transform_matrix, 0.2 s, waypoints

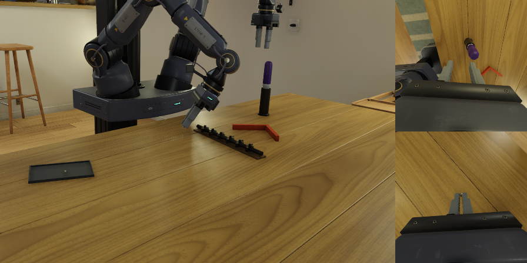R 474 -180 70, -31 -43 -85, -81 59 0, 6. L 372 339 283, -1 -1 -100, 98 -18 -1, 38. Base. Camera 1264 -976 397, -65 70 -30, 72 69 5
right matrix: -0.497 -0.809 -0.314 0.474 -0.685 0.588 -0.430 -0.180 0.532 0.001 -0.846 0.070; gripper: 0.006
left matrix: 0.179 0.984 -0.009 0.372 0.984 -0.179 -0.008 0.339 -0.010 -0.008 -1.000 0.283; gripper: 0.038
base: 0.000 0.000 0.000

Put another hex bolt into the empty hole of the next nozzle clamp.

right matrix: -0.377 -0.881 -0.286 0.476 -0.698 0.473 -0.538 -0.144 0.609 -0.003 -0.793 0.067; gripper: 0.000
left matrix: 0.179 0.984 -0.009 0.372 0.984 -0.179 -0.008 0.338 -0.010 -0.008 -1.000 0.283
